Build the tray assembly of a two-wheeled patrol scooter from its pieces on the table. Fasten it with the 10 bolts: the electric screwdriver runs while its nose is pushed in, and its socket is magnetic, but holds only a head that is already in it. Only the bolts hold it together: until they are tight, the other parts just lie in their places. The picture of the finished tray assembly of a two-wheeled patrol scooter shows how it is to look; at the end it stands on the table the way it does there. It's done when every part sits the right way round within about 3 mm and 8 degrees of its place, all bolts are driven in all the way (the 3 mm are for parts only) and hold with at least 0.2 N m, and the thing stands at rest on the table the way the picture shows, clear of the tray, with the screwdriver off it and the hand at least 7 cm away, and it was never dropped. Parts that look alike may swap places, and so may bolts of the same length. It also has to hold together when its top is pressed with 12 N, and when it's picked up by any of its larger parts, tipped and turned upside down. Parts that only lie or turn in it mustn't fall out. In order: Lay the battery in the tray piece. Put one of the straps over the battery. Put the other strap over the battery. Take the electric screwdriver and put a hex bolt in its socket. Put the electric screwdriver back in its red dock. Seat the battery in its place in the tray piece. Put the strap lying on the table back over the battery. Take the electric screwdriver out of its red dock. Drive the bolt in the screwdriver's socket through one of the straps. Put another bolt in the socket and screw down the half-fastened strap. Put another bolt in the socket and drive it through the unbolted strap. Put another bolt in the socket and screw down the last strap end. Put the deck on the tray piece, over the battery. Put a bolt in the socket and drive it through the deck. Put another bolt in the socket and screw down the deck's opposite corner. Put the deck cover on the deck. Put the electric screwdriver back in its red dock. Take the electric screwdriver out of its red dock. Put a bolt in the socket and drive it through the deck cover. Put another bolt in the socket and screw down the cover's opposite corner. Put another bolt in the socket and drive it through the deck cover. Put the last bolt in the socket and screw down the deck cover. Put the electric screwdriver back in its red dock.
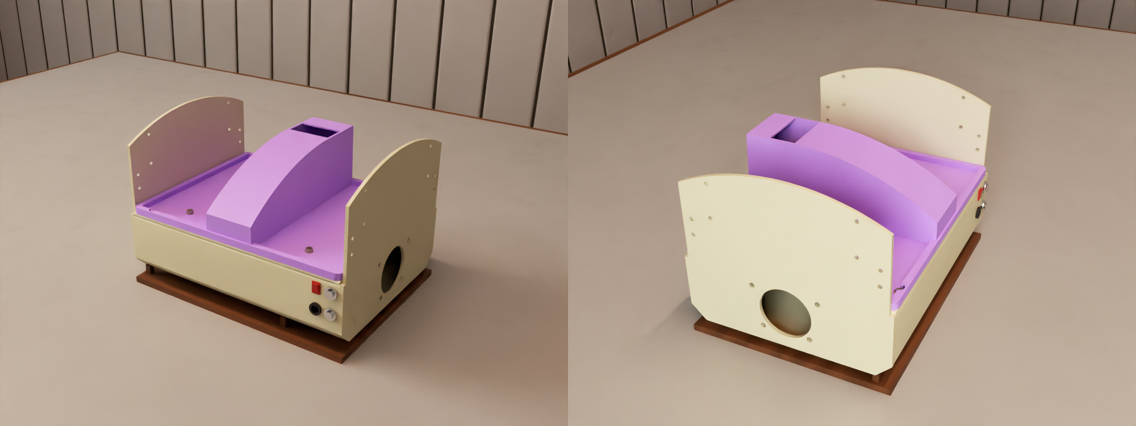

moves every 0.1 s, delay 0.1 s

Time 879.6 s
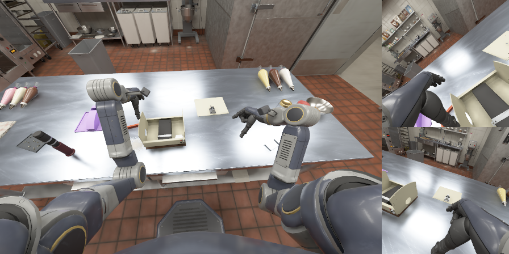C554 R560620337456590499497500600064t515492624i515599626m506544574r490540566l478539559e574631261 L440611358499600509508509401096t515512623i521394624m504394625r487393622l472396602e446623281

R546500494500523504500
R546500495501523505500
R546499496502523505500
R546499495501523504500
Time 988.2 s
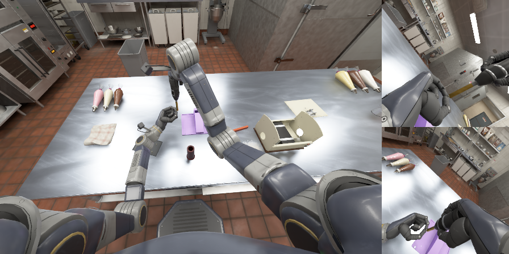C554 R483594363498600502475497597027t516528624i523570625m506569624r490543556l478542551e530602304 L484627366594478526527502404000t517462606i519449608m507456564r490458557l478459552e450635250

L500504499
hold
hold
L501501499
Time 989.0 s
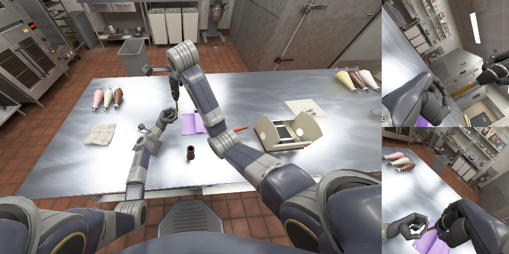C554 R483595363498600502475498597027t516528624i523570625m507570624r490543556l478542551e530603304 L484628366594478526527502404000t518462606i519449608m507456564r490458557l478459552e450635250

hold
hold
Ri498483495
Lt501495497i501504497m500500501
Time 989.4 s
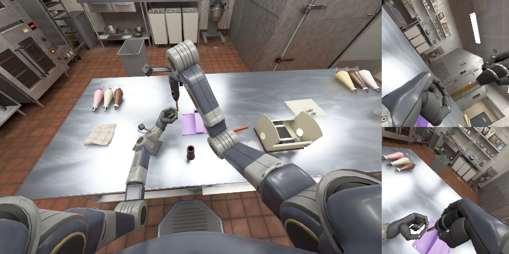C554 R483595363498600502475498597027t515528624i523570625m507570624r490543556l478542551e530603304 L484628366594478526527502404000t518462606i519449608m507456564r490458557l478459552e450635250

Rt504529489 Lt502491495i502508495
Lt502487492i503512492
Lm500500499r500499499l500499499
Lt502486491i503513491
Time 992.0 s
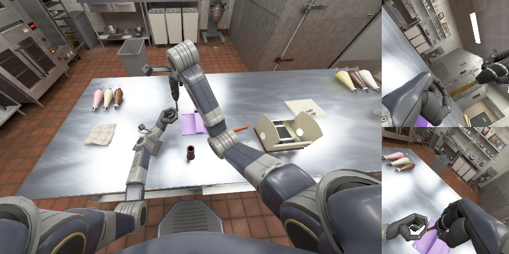C554 R483595363498600502475498597027t517528623i524570625m507570624r490543556l478542551e530603304 L484628365594478526527502404000t518462606i519450608m507455563r490457556l478458551e450635250

L501496498
Rm499488496 L501495498
L501493499
L501492500
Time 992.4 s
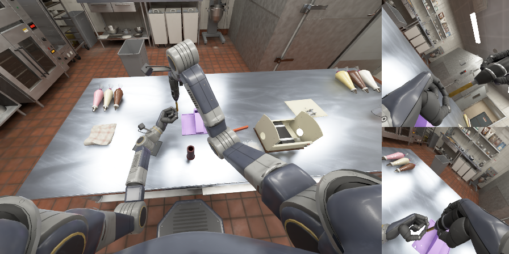C554 R483594363498600502475497597027t517528624i524570625m506570624r490543556l478542551e530602304 L484627365594478526527502404000t518462606i519450608m507455563r490457556l478458551e450635250

L501492500
L501492500
L501492500
L500493499
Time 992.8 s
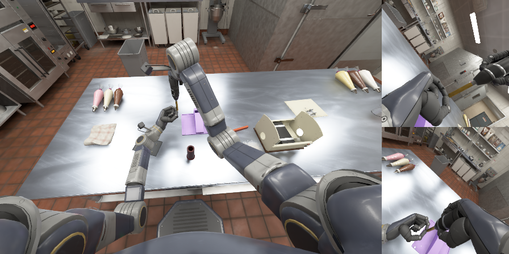C554 R483593363498600503475497597027t516528623i524570625m506570624r490543556l478542551e530602304 L484625366594478526527502404000t517461606i519449608m507455563r490457556l478458551e450635250

L500493499501500501500
L501494499
hold
L501498499
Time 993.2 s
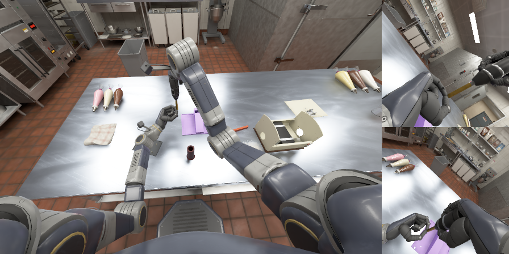C554 R483593363498600503475497597027t516528623i524570625m506570624r490543556l478542551e530602305 L484624366594479526527503404000t517461606i519449608m507455563r490457556l478458551e450635250

L501501499
L501503499
R500504498499500500500 L501503499
hold
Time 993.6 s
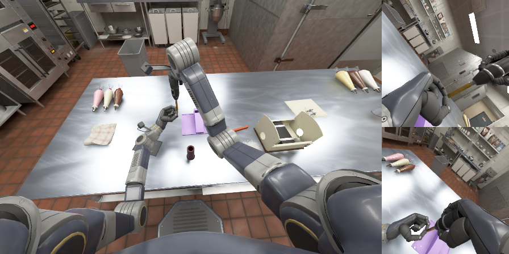C554 R483593363498600503475497597027t516528623i524570625m506570624r490543556l478542551e530602304 L484625366594478525527503404000t518462606i519450608m507455563r490457556l478458551e450635250

R501503498 L501500499
hold
hold
hold
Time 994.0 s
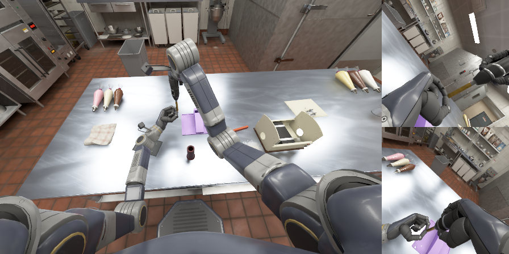C554 R483594363497600502475497597027t516528623i524570625m506570624r490543556l478542551e530602304 L484626366594478526527503404000t518462606i519450608m507455563r490457556l478458551e450635250

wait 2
Lt502488493i502511493
L500500499t502490495i502508495
L500501499t501492495i501506496
Lt501494496i501505497
Lt501495497i501504498
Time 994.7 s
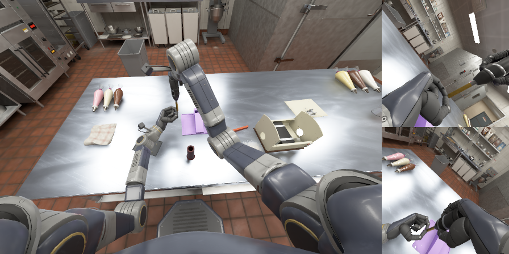C554 R483594363498600502475497597027t516528623i524570625m506570624r490543556l478542551e530603304 L484626366594478526527503404000t518462606i519450608m507455563r490457556l478458551e450635250

Rt503528489
L501500499t501496497i501503498m500500501r500500501l501500501
L500502499m500501502l501501501
L500504499t501496498i500502499r500500502l501501502
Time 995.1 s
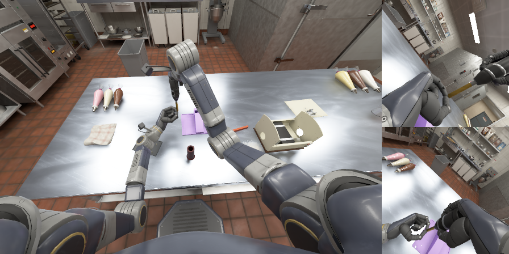C554 R483595363498600502475498597027t516528623i524570625m506570624r490543556l478542551e530603304 L484627366594478526527503404000t518462606i520450608m507455564r490457557l478458551e450635250

L500506499m500501502
L500507499m500500502r500501502l500500502
L500507500t500496498
L500505500m500500502l500501501
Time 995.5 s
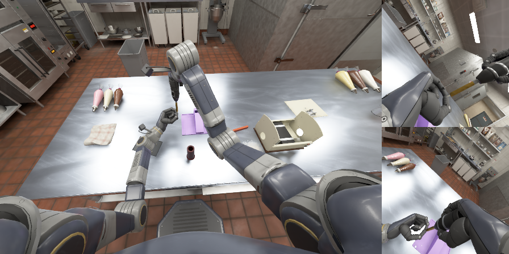C554 R483595363498600502475498597027t516528623i524570625m506570624r490543556l478542551e530603304 L484630366594478526527503404000t518461606i520450607m507456566r490458559l478459553e450635251

L501504499t499498499i500501499r500500501
hold
L500497499l501500501
L500497499
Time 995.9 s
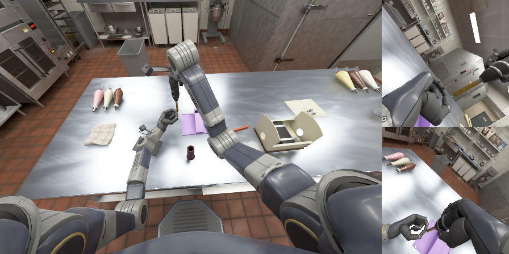C554 R483595363498600502475498597027t516528623i524570625m506570624r490543556l478542551e530603304 L484631366594479526527503404000t518461606i519450607m507456567r490458560l479460554e450635251

hold
hold
hold
Rt502528489
hold
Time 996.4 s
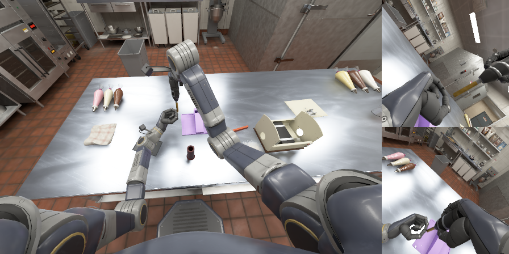C554 R483595363498600502475498597027t516528623i524570625m506570624r490543556l478542551e530603304 L484630366594479526527503404000t518461606i519450607m507456567r490458560l479460555e450635251

L501500498
Rm500487495 L501501498
Rt504528489 L502502498
hold
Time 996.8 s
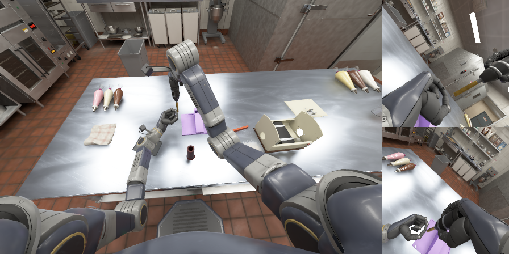C554 R483595363498600502475498597027t515528623i524570625m506570624r490543556l478542551e530603304 L484631366594479526527503404000t518461606i519450607m507456567r490458560l479460555e451635251

Lm500500501
hold
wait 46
Rt504528489
hold
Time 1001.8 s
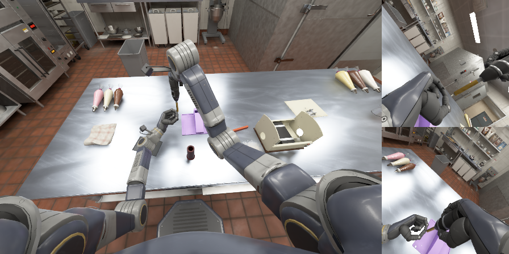C554 R483595363498600502475498597027t516528623i524570625m506570624r490543556l478542551e530603304 L484631366594479526527503404000t518461606i519450607m507456568r490458560l479460555e451635251

hold
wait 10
Ri497482494
hold
hold
